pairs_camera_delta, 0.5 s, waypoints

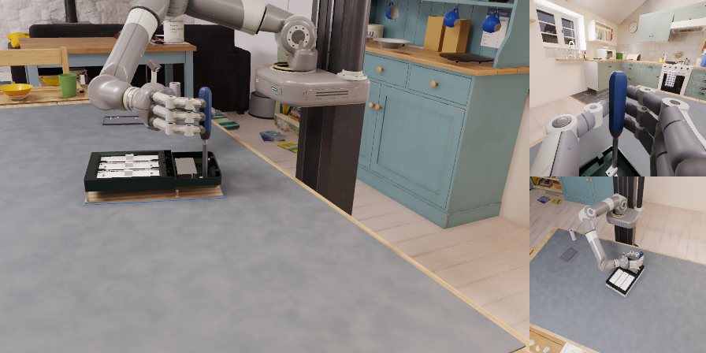R -145 -143 1124, 89 23 -39, -45 32 -84, 21, tips 0 -24 176, 30 20 178, 0 20 178, -30 20 177. Base. Camera 490, 5 -93 -37

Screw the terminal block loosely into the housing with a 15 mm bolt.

position x=+0 y=+0 z=+0 rotation rx=+0.1 ry=+0.0 rz=+0.2 grip=-15 thumb thumb_x=+0 thumb_y=+19 thumb_z=-7 index index_x=+0 index_y=-10 index_z=-3 middle middle_x=+0 middle_y=-13 middle_z=-5 ring ring_x=+0 ring_y=-11 ring_z=-4 | base forward=+0 left=+0 turn_left=+0.0
